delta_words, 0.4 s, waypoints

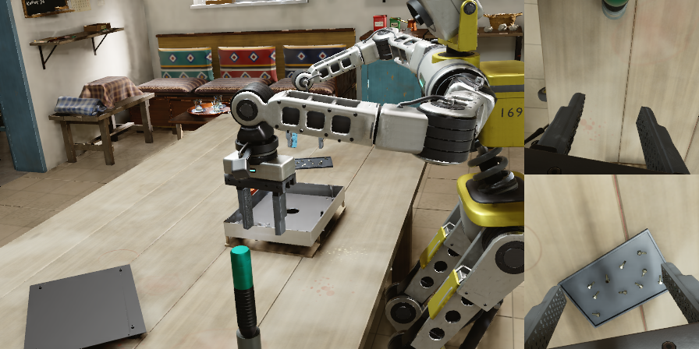R 99 562 1794, 0 100 -1, -93 0 37, 95. L -28 416 889, 0 100 1, -86 0 51, 52. Base. Camera 647, -3 34 94, 100 7 0

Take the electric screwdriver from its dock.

R down 2 tipaway 0 L left 34 up 34 near 100 cw 2 open 1 B500500500
